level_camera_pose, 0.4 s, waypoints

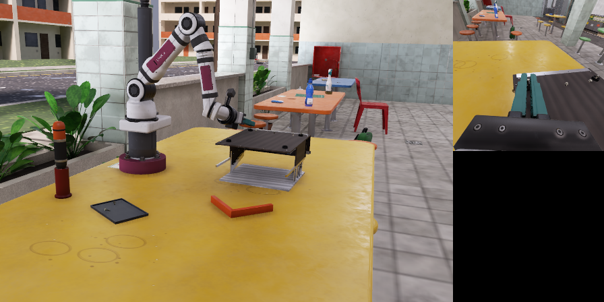R 98 265 1564, 58 30 76, 80 0 -60, 6. Camera 1193, 1 23 97, 100 -3 0
R524566641558530576580500440006

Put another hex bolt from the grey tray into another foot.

R524567641558531575579500439000
